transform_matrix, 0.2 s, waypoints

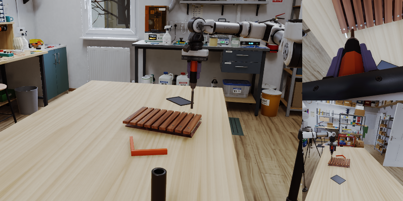R 603 -251 226, 0 0 -100, 97 -24 0, 31. Base. Camera 604 1042 494, 14 -95 -29, -99 -15 1
matrix: 0.236 0.972 0.000 0.603 0.972 -0.236 0.001 -0.251 0.001 -0.001 -1.000 0.226; gripper: 0.031
base: 0.000 0.000 0.000

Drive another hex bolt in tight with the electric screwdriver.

matrix: 0.235 0.972 -0.001 0.604 0.972 -0.235 0.000 -0.252 0.000 -0.001 -1.000 0.227; gripper: 0.000
